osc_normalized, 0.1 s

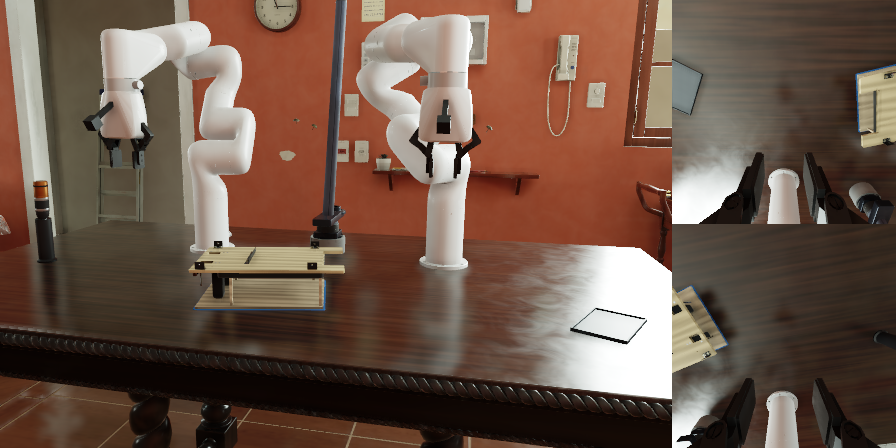R 366 -387 285, -1 0 -100, -17 -99 0, 58. L 381 330 289, 0 0 -100, 0 -100 0, 40. Camera 1505 369 386, -96 -22 -19, -22 97 1

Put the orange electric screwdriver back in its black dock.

[0.020, 0.076, 0.001, 0.000, 0.006, 0.065, -0.30, 0.000, 0.000, 0.000, 0.000, 0.000, 0.000, 0.10]
